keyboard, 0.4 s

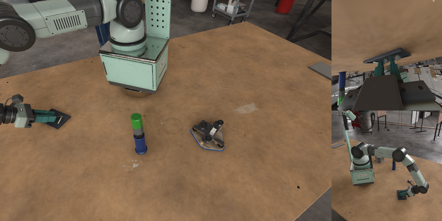R -485 581 471, 62 63 47, -60 0 80, 20. Camera 605, 2 75 67, 100 -3 0

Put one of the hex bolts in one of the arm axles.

> a1 x20
